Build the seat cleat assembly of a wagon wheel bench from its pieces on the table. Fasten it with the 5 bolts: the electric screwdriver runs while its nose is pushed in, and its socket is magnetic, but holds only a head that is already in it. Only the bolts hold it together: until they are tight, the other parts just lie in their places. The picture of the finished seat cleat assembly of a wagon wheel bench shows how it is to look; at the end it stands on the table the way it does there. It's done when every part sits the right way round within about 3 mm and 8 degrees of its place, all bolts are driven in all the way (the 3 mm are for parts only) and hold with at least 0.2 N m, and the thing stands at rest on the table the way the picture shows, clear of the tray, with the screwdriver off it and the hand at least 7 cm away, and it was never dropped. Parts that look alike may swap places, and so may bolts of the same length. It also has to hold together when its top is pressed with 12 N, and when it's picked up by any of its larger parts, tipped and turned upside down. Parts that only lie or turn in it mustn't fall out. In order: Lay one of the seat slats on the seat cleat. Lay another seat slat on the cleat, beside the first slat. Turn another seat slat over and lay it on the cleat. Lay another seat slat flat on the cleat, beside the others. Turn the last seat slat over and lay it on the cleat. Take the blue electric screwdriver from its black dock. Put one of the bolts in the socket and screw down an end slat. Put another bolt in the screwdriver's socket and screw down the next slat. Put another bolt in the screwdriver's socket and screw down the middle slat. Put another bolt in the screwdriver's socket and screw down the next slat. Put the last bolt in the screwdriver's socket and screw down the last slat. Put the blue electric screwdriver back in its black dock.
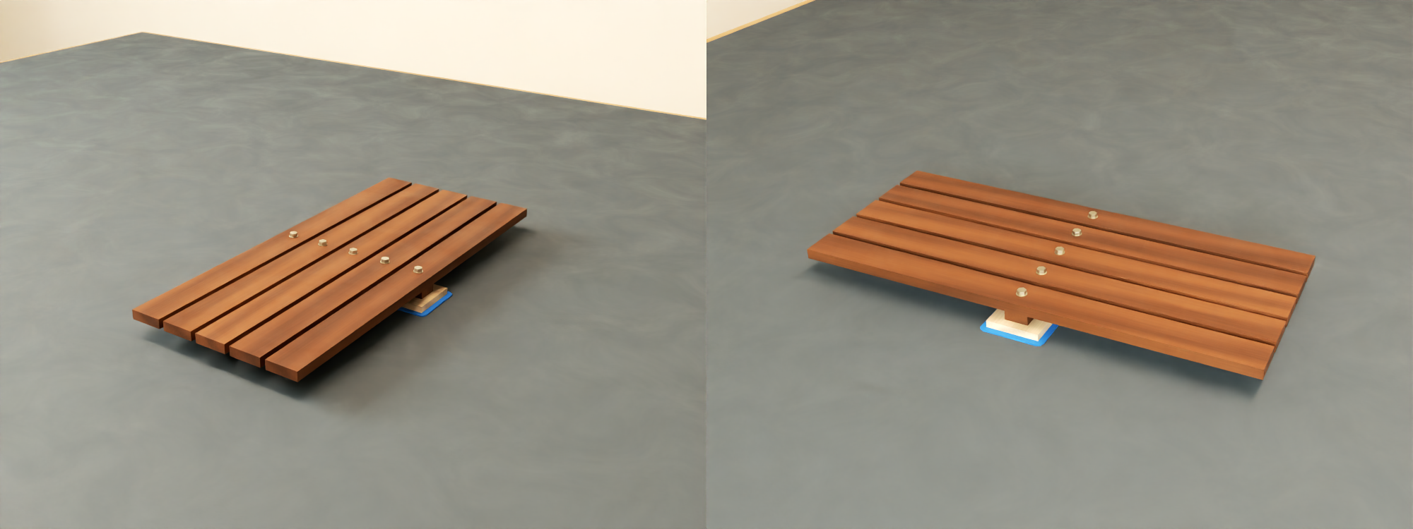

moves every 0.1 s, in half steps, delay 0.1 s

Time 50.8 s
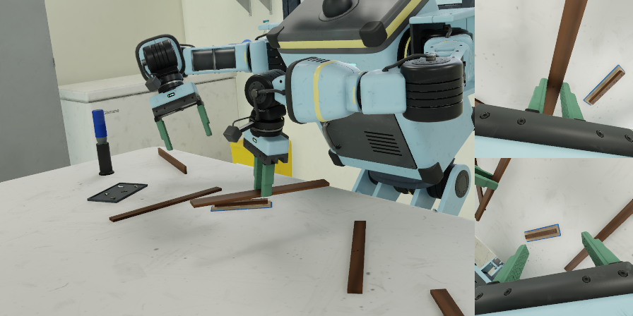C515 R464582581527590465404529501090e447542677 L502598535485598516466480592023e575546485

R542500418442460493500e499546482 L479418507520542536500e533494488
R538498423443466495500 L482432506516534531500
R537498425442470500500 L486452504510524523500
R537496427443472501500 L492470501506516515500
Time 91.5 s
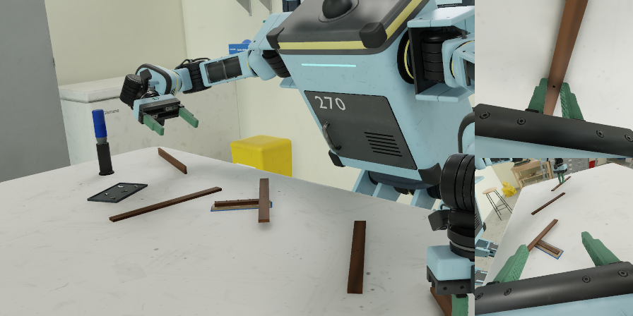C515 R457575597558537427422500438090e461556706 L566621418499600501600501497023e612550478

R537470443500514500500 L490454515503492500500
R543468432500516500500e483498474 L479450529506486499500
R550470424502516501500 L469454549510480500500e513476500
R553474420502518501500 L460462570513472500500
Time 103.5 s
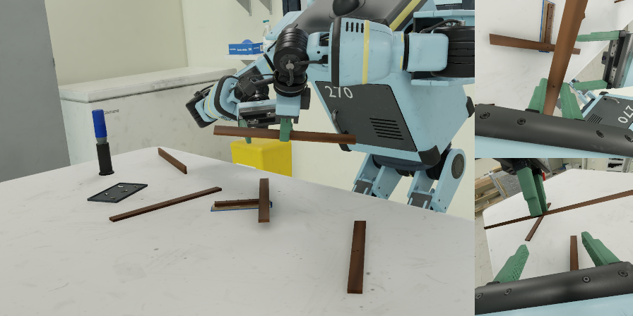C515 R511580576514538409401500485090e467579692 L518576560491585553514449585023e599536523

R461504553526500505500 L484456518489524507500
R450502573535500504500 L475448526483538512500
R445502586542500505500 L464448536478550515500
R440500592545500508500 L459468542475558516500e427464537
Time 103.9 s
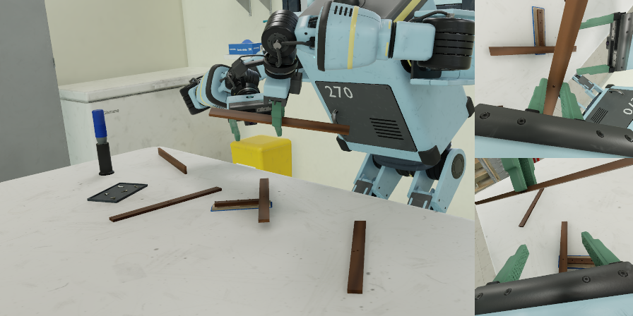C515 R503581586513554417401500485090e462568700 L514568564495588547532457584023e592531526

R438502594547498509500 L459498542476560514500
R437502593548500507500 L463536537479562511500
R438504594549500506500 L467570532478566508500e439518536
R437496596548500507500 L472578526479566507500
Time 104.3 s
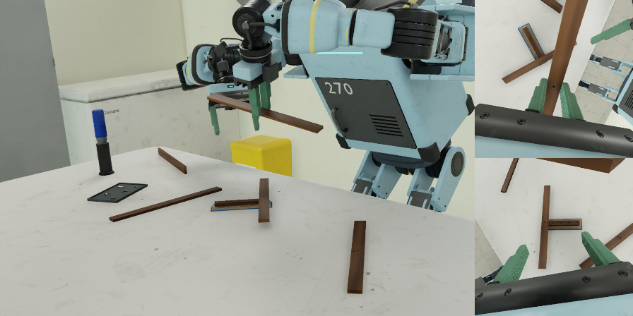C515 R492581604509576436401499484090e460553712 L507565572501594534566474570023e577527534

R438496601547500509500 L475582521481564505500
R439496600547500509500 L481588518483564502500
R436496597548500507500 L482596516484564500500e456532534
R441498588543500506500e500478516 L483592512487554497500
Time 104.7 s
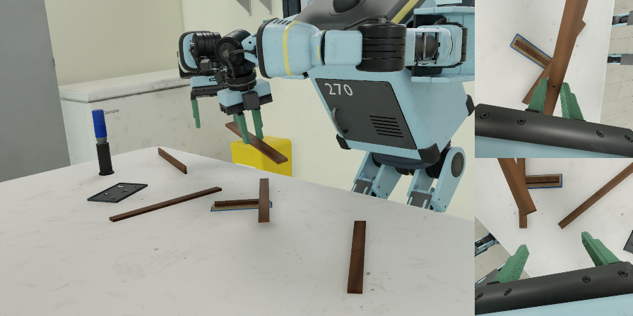C515 R477580627504595469401499484090e460545719 L500585577511598514595485528023e565534541

R448498579536500506500 L487582507490542497500
R461496559529500505500 L492570504493528499500
R476500540520500503500 L498572503497516500500
R488500518510500503500 L499558502500508500500
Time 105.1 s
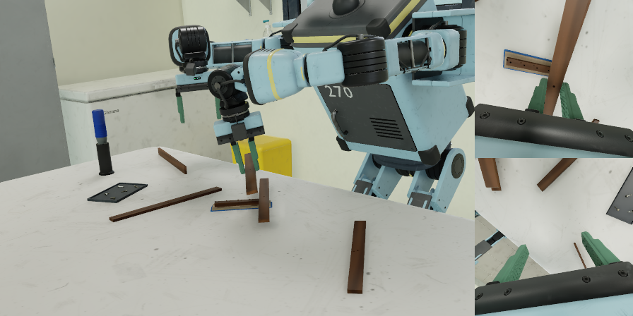C515 R467580643501600493401499484090e460542722 L498601579516599503599484499023e559541547

R495500506504500501500 L500544500
L500530500
L500520500
L500510500
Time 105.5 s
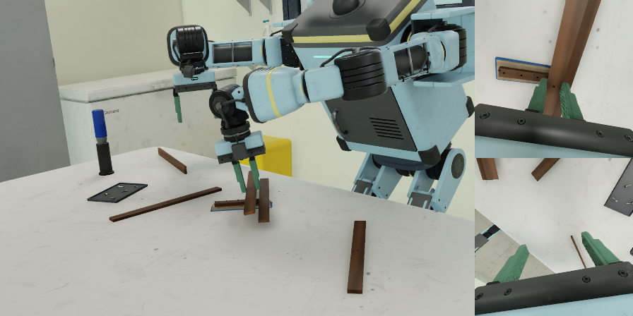C515 R465580646500600500401500484090e460541722 L497613580516599501598484494023e558546548

hold
L500500500
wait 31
L498504499499500502500
L500508497
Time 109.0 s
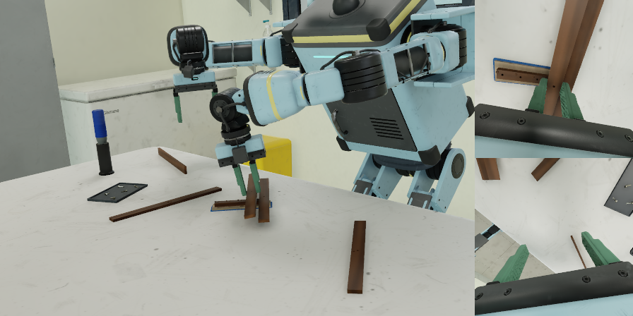C515 R465580646500600500401500484090e460541722 L497615579516599501599484494023e558547548

L500510497
L501510498
L500508500
L501506498
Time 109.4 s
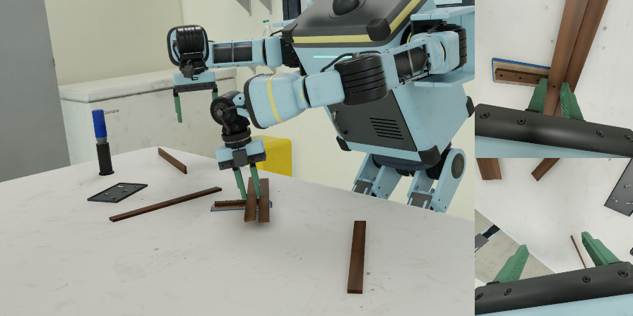C515 R465580646500600500401500484090e460541722 L497617579515599501599485494023e558548548

L500504500
L500504500
hold
hold
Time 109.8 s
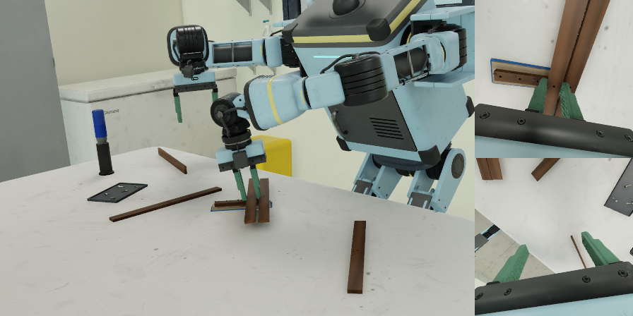C515 R465580646500600500401500484090e460541722 L497618579515599501599485494023e558549548

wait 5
L500502500498498499500
L500502500498498499514
L500502500500500500506
hold
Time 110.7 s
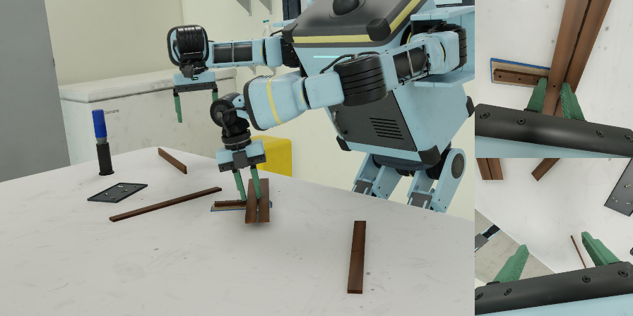C515 R465580646500600500401500484090e460541722 L497618579516599500599484495033e558549549

hold
hold
hold
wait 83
R498500499500500500460 L500498500
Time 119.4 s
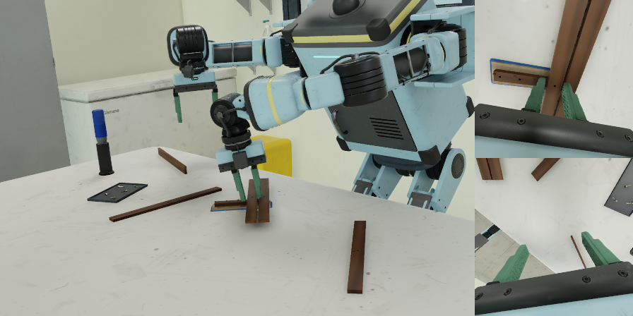C515 R465580646500600500401500484090e460541722 L497618579516599501599484494029e558549549

R496504492500504500500 L500494500e498488499
R492508481500510500500 L498486499
R486514466500518500500 L498472499
R480520451500528500500e492502458 L500460500
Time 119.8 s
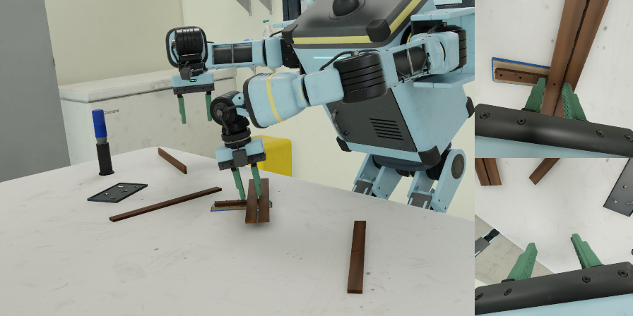C515 R463581644500600500401500489053e460542720 L497616579516599501599484494029e558547548

R475530435500538500500 L500456500
R466536420499546502500 L500454500
R465542416500548500500 L501464498
R463538417500548500500 L501474498
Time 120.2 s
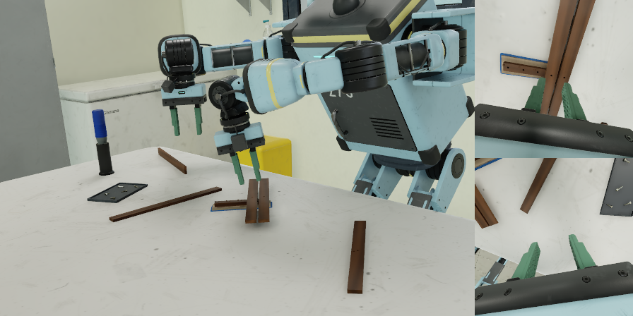C515 R457588629500600500402500518050e458544708 L497606579516599501599484494029e558542548

R462538416499550502500 L500488500
R460538412499552502500e509510415
R460540412499550502500 L500500500
R460540415499548502500
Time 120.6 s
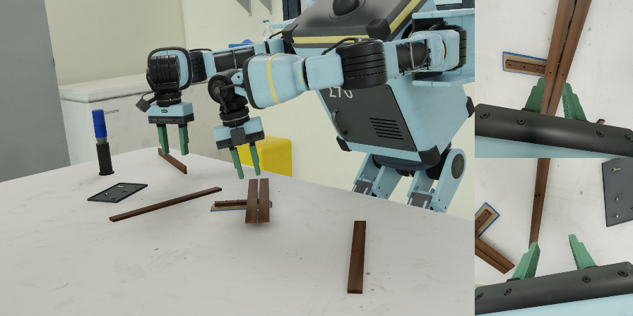C515 R449596611500600501415500553050e459547690 L497604579516599501599484494029e558541547

R464542423499546502500
R466546430499542502500
R475544447499530502500
R483538464499520502500
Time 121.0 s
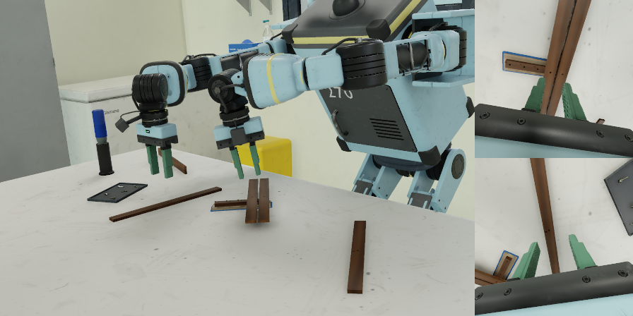C515 R442604597500600501434499575050e464550671 L497604579516599501599484494029e558541547

R489528481499512502500
R496520492
R498512499
hold
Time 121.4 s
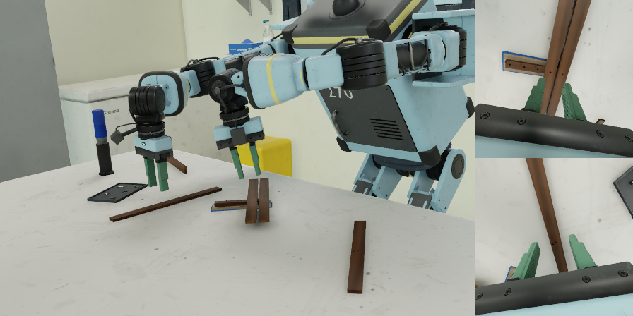C515 R440611592500600501442499581050e468553664 L497604579516599501599484494029e558541547

hold
hold
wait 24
R500502500500500500496
R498506499
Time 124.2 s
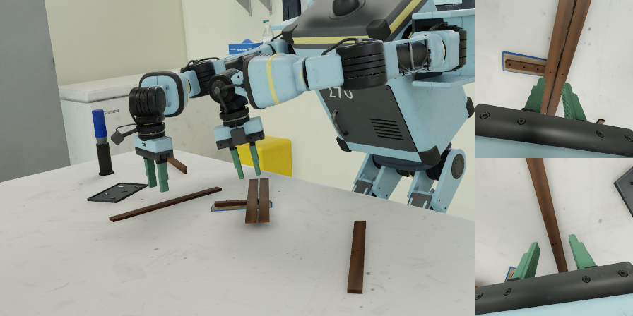C515 R440611591499600500442499581050e468553664 L497604579516599501599484494029e558541547

R494514495
R487526490
R481538485
R484540488
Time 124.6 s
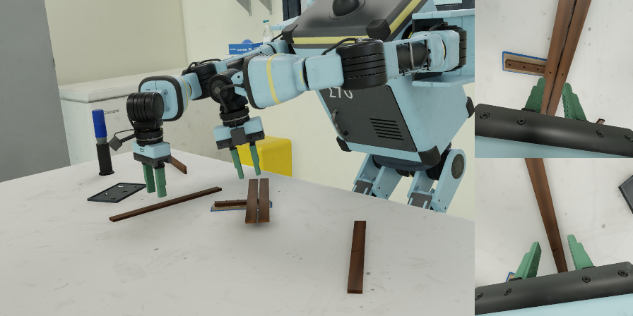C515 R438614590500600500442499581046e469555662 L497604579516599501599484494029e558541547

R491534493
R494522498
R497514498
R498508499
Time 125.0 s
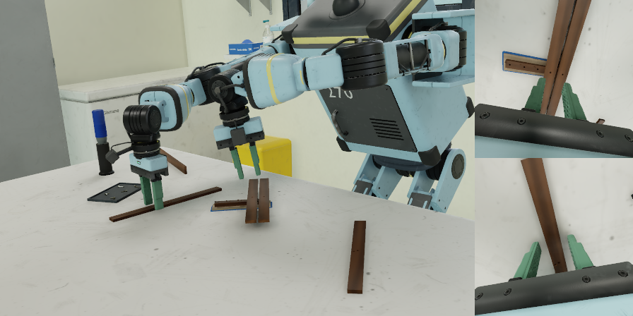C515 R436621589500600501442499581046e473557656 L497604579516599501599484494029e558541547

hold
hold
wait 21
R500500500500500500460
R500500500500500500460
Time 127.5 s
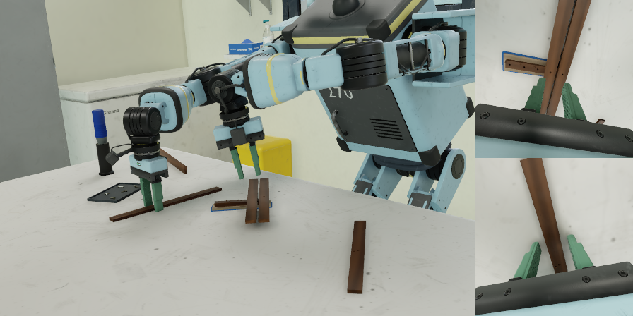C515 R436622588500600500442499581046e473558656 L497604579516599501599484494029e558541547

R500500500502500501460
R500500500502500501469
hold
hold
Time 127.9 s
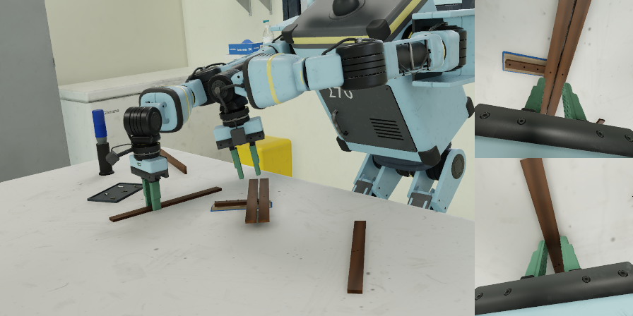C515 R436622588499600501442498581023e474558656 L497604579516599501599484494029e558541547

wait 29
R500498500 L500496500500500500521
R498492499 L500488500503500502500
R498480499498500499500 L500474500509500507500
R501466498e491478508 L501456498519500515500
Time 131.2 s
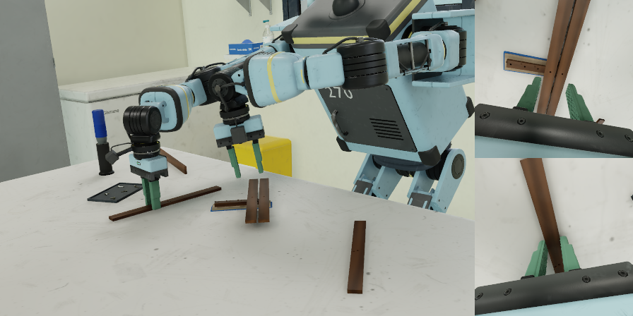C515 R436621588499600501442499581023e474557656 L497602579514599502599486494050e559541547

R507456498495502496500 L502438497530500524500
R518448496490506490500 L501424498538500533500e569494442
R531450494482510484500 L500418500544500538500
R540450491475516477500 L500412500549498541500
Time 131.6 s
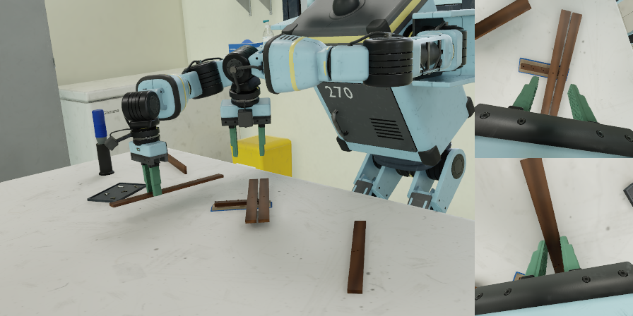C515 R438613588502600497443504582023e470553659 L498591579499598521600503493050e569539537

R550456488471520469500 L502412501552498541500e583528453
R554458487467520464500 L503410500551500543500
R558458487467520461500 L504408498551500545500
R561456487468520460500 L508408493552498547500e573548476
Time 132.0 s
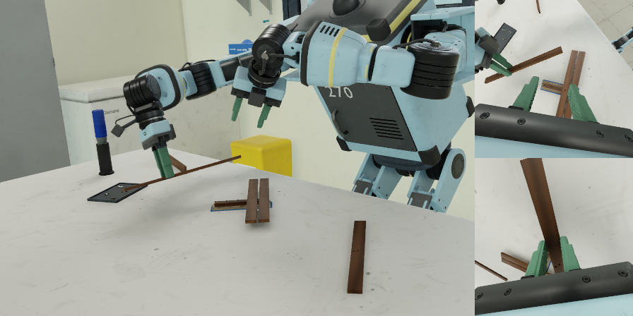C515 R447603586520595475458531585023e465555672 L498571579470579554594535501050e586544527

R562452486468520457500 L511414486551496548500
R563450488468520454500e495538555 L517438478551496548500
R561448490468518454500 L520472475548496546500
R560450489470516454500 L518506474543496542500
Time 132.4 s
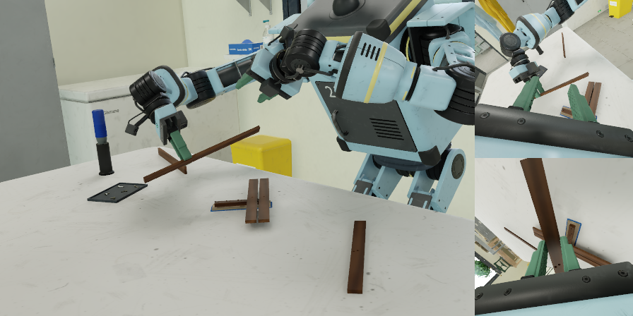C515 R462592583543573447489562577023e463563683 L501553575446534577573563524050e602556524

R558452487473514453500 L513526480537496534500
R557450489473512450500 L501536496527496524500
R557448492473510450500 L487532513518496516500e501554524
R557446492471508449500 L479522527
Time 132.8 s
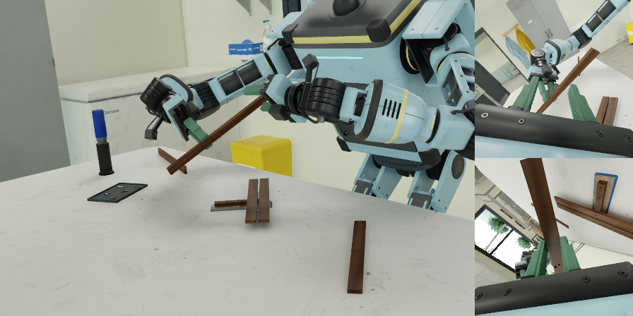C515 R475581581558542430521575563023e465573691 L503558572439503579557571542050e611575528

R553450491474506452500 L479512529503500502500
R546458490479504458500 L484506523
R536466493484502469500e520534503 L489504514
R525476497487502477500
